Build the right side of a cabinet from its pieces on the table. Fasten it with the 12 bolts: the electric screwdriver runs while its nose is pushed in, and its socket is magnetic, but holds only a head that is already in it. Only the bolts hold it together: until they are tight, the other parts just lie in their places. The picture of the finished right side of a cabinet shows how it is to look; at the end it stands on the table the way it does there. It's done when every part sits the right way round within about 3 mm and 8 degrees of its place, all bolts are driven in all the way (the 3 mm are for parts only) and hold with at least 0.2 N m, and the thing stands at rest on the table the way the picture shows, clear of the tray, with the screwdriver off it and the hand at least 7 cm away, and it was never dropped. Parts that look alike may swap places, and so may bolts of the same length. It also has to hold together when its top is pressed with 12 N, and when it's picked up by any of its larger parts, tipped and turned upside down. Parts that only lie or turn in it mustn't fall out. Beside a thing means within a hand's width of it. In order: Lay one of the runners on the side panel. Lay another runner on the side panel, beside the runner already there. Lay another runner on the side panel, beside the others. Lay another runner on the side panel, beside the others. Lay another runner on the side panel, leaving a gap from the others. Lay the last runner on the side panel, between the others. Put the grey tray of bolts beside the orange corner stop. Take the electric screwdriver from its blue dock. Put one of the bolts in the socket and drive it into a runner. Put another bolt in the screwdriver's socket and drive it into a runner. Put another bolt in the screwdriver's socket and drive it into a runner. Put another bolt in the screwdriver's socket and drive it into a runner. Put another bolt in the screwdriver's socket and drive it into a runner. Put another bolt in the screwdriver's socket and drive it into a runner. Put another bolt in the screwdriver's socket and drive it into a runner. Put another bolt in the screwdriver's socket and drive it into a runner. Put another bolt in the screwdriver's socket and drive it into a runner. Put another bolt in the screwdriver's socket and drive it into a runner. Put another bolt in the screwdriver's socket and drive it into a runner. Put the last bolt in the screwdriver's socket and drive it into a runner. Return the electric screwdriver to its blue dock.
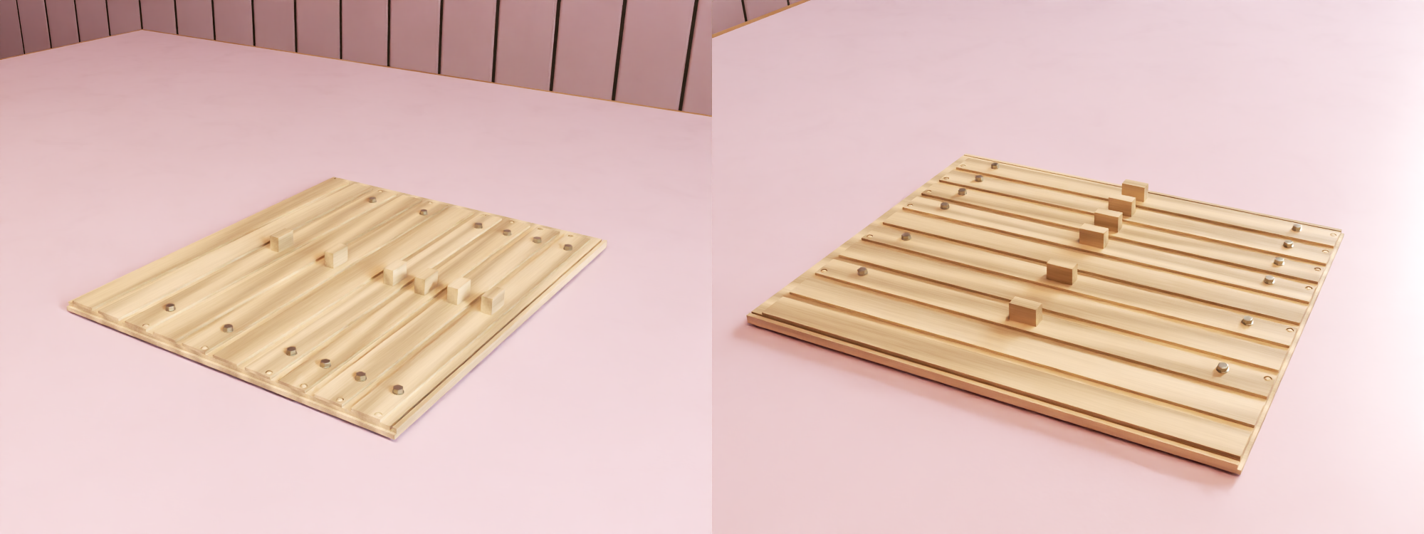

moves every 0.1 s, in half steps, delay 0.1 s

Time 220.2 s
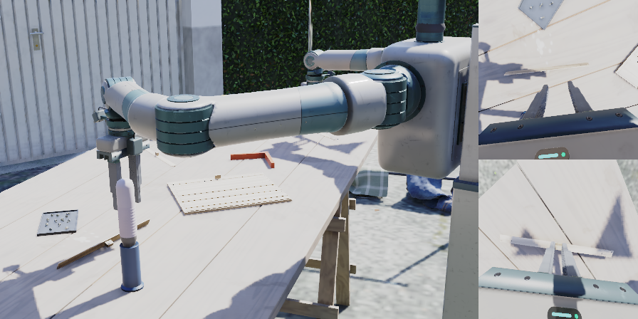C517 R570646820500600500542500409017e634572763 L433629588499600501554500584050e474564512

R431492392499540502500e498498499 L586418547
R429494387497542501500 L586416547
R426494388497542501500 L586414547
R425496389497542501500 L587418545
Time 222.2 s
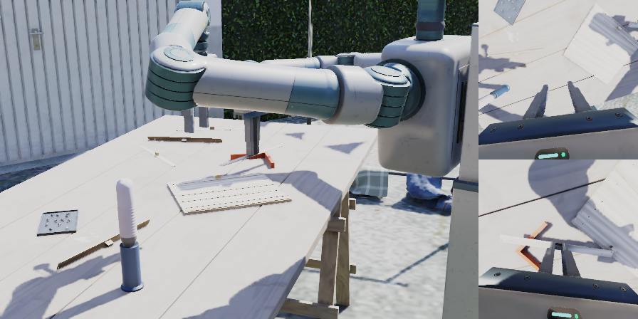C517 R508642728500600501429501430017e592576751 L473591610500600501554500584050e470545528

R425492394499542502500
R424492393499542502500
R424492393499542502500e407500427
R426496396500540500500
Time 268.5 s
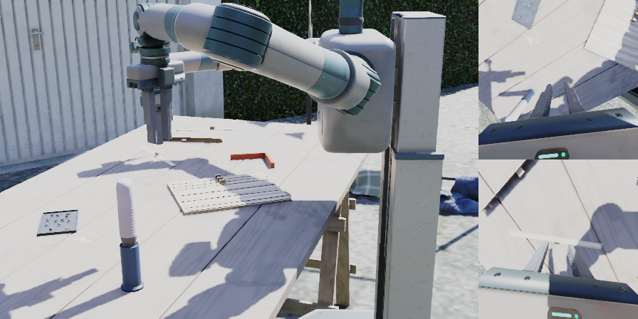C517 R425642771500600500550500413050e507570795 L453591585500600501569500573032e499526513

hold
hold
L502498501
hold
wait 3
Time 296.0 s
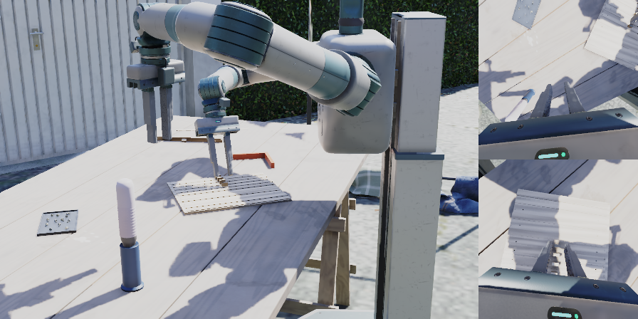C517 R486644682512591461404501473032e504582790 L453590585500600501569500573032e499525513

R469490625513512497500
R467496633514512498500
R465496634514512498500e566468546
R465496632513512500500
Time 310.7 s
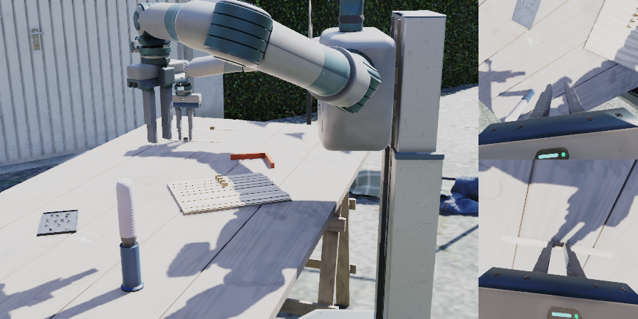C517 R447654823500600500402500519030e530573808 L453590585500600501569500573032e499524513

hold
hold
R503498499502500501470
hold
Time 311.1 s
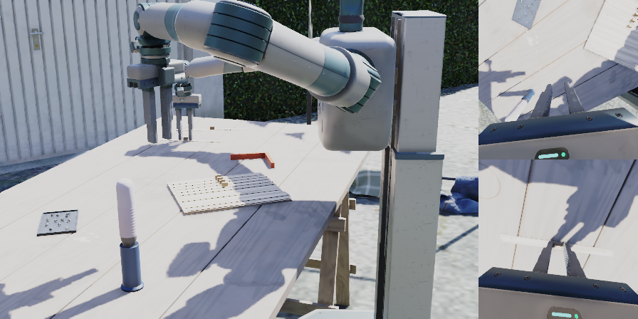C517 R447654823500600500402500520030e530573808 L453590585500600501569500573032e499524513

hold
hold
R501498498
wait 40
R501496498
R501486498
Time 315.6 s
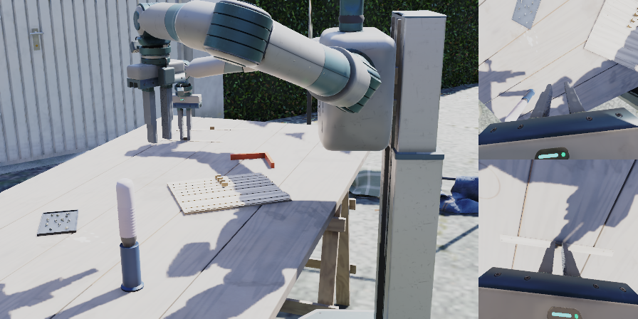C517 R447654823500600500402500520017e530573808 L453590585500600501569500573032e499524513

R503474495500498500500
R506460487500494500500
R510454476500486500500
R518458451500470500500e520478510
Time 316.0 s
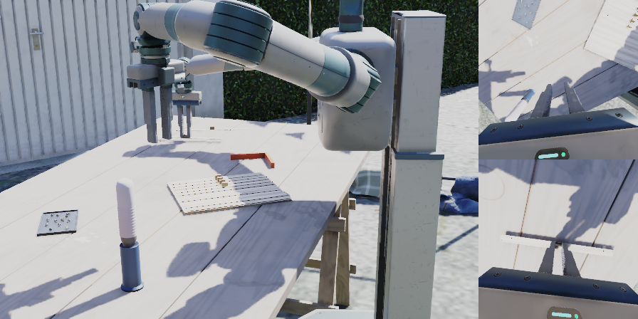C517 R447650822500600501402500518017e531572809 L453590585500600501569500573032e499524513

R524468425498452499500
R529480396498436499500
R533488380498428499500
R535492370498422499500
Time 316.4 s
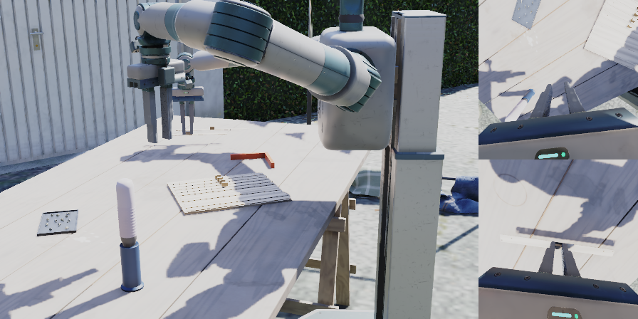C517 R451645810499600501401500490017e535568811 L453590585500600501569500573032e499524513

R537494367498420499500
R536494368498420499500
R536496368498420499500e488498496
R534496369498420499500
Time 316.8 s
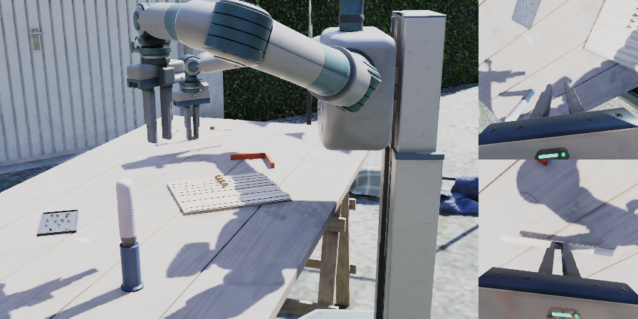C517 R457644788499600501416500446017e539569812 L453590585500600501569500573032e499524513

R534496369499420497500
R535496370499420497500
R538496369499422497500
R538496369498420499500
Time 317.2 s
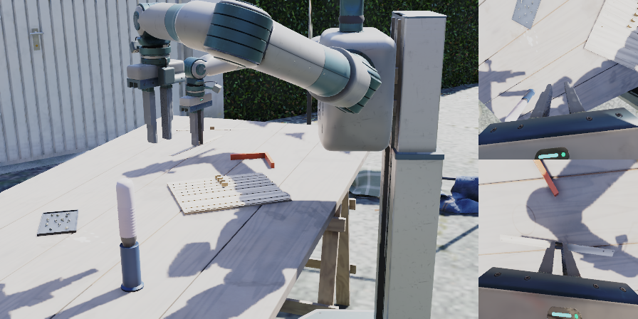C517 R462644766499600501449500414017e535569811 L453590585500600501569500573032e499524513

R538496369498422499500e447504476
R539496372498420499500
R541496373498422499500
R538498374498420499500
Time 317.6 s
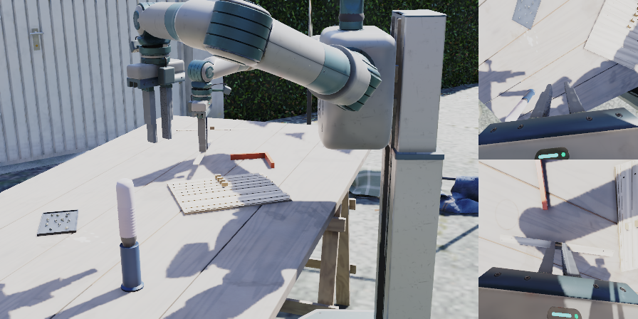C517 R469643744499600501493500400017e528569807 L453590585500600501569500573032e499523513

R536496373498422499500
R535496372499420497500e410508444
R536498373500422500500
R537498371500422500500
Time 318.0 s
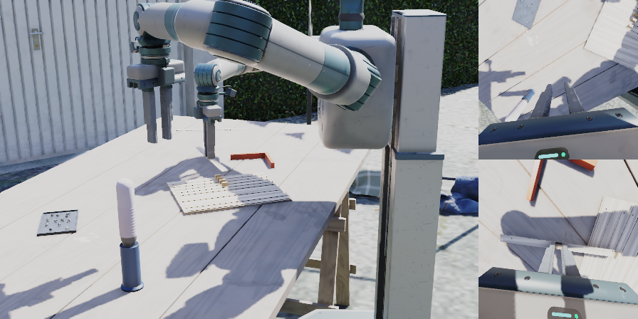C517 R475643723500600500539500408017e515572800 L453590585500600501569500573032e499523513

R538498369498422499500
R535494370498420499500
R533494371498420499500e400504397
R534494374500420500500
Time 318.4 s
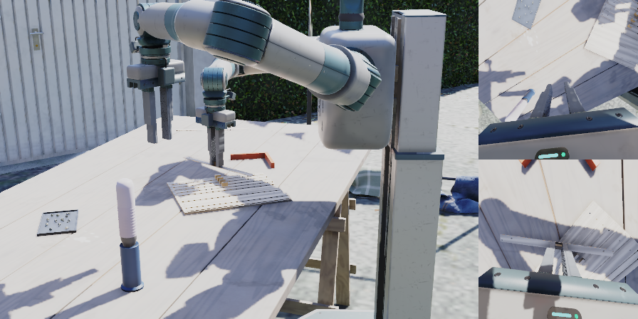C517 R481643701500600500576500435017e498573786 L453590585500600501569500573032e499523513

R535496375500422500500
R537494376498422499500
R539496376498422499500
R538496378498422499500
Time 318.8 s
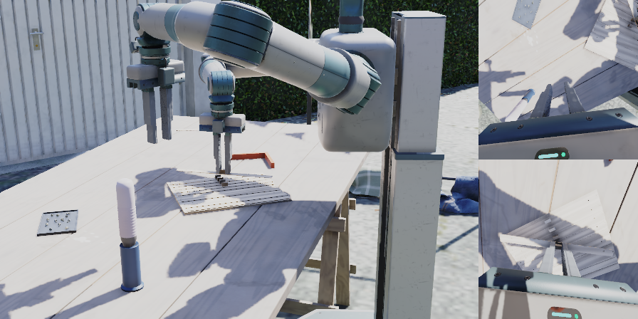C517 R487642679500600500597500477017e482574766 L453590585500600501569500573032e499524513

R535498384500426500500
R530506399498436499500
R525514423497450501500
R517522453497470501500
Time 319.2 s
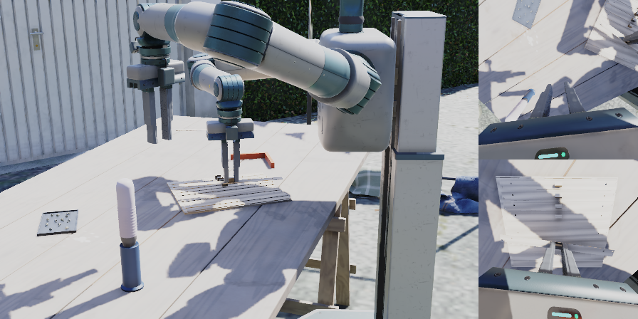C517 R493643660501600501598499518017e472574744 L453591584500600501569500573032e499524513

R512524477497484501500
R506522492
R502516496
hold
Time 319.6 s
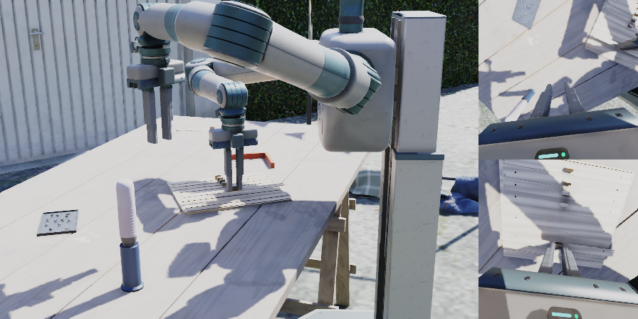C517 R494647656500600500596500528017e471577737 L453590585500600501569500573032e499524513

R502504501
R502502501
hold
hold
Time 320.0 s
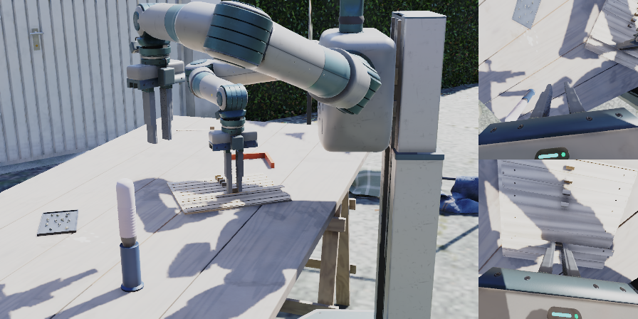C517 R494648655500600500596500528017e471578737 L453590585500600501569500573032e499524513

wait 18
R504500502
R504502502
R504506502
R504512502
R504514502
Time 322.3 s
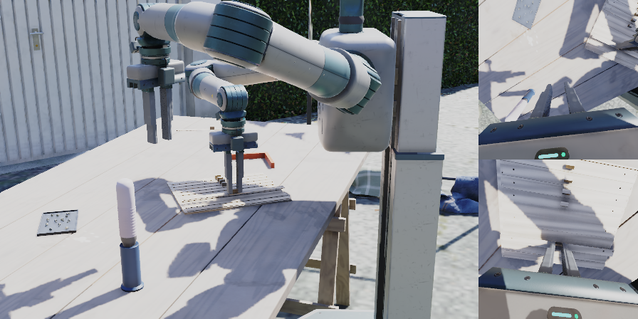C517 R495649655500600500596500528017e471579737 L453590585500600501569500573032e499524513

R502516501
R502512501
R500510500
R502506501
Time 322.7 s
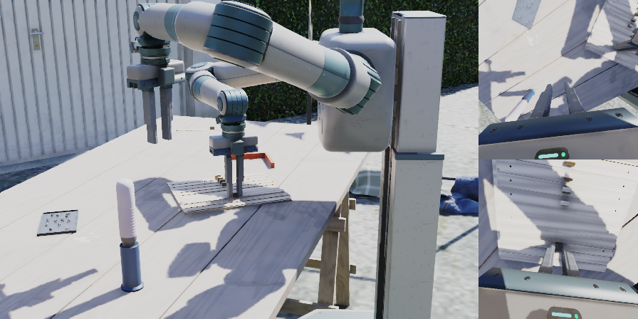C517 R495651655500600500596500528017e471581737 L453590585500600501569500573032e499524513

R502506501
hold
hold
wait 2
R504504500500498500500
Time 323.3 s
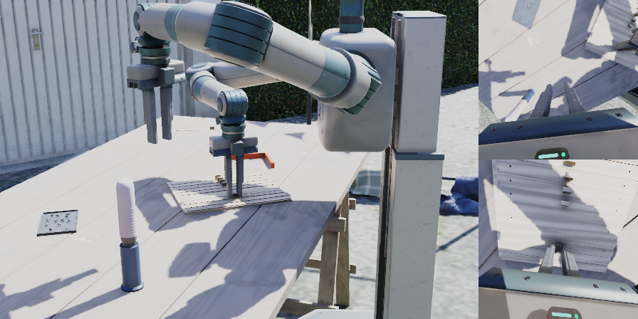C517 R494652655500600500596500528017e471581737 L453591585500600501569500573032e499524513

hold
hold
hold
hold
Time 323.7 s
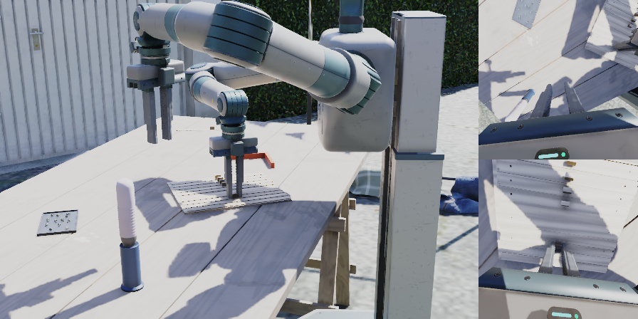C517 R494652655500600500596500529017e471581736 L453590585500600501569500573032e499524513

hold
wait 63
R504502500500500500515
hold
hold
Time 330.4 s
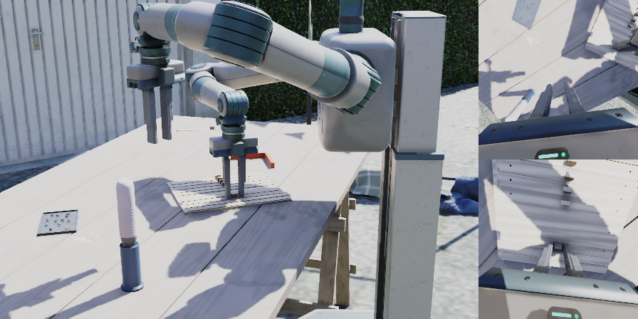C517 R495652655500600500596500529032e471581736 L453590585500600501569500573032e499524513

hold
R502498501
R502488501
R503476504
R500460513
R497454528500502500518
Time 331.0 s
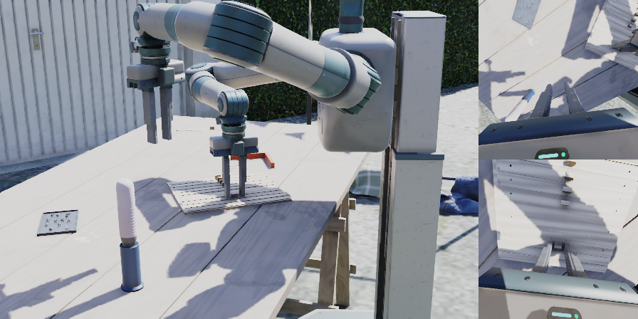C517 R495651655500600500596500529032e471581736 L453590585500600501569500573032e499524513

R495458555
R493470581498504499500
R493482608500504500500
R492490623500506500500
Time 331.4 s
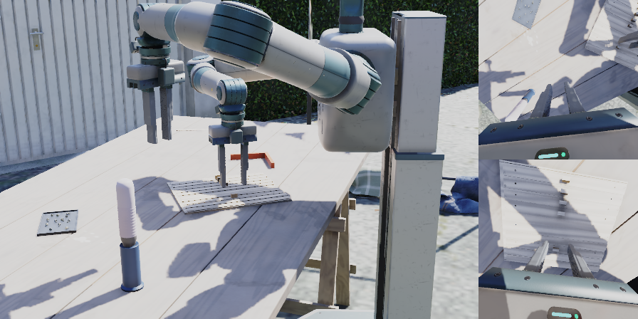C517 R494644663500600500596500528050e473575745 L453590584500600501569499573032e499524513

R490494633
R488494637500506500500e586476646
R488494637
R490496638500506500500
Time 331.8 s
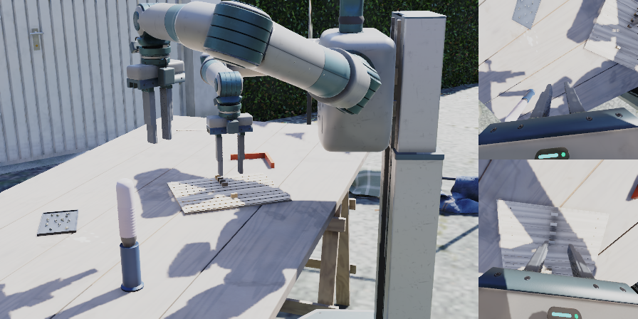C517 R491643684500600499597500525050e484572769 L453590585500600501569499573032e499525513

R491496639500506500500
R491496639503506499500
R491496636503506499500
R490496633502506501500
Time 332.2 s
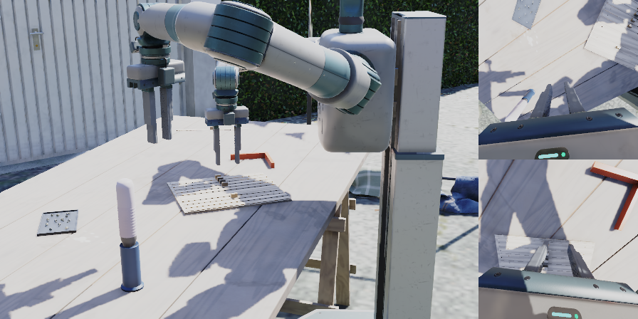C517 R489642707500600499598500522050e503569791 L453590585500600501569500573032e499525513

R487496634502506501500e624480579
R486496636502506501500
R486496636502506501500
R489496635
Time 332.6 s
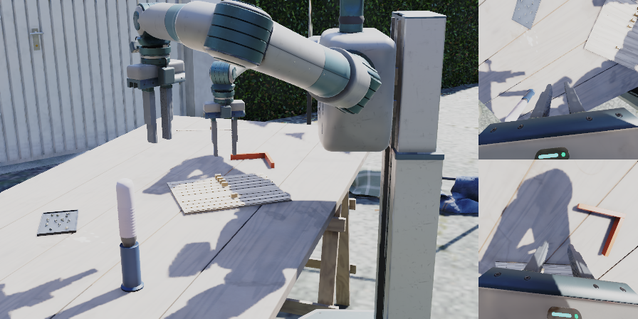C517 R486642730500600500598500518050e524566806 L453590585500600501569500573032e499524513

R490496633500506500500
R488494632
R486494632502506501500
R485494633502506501500
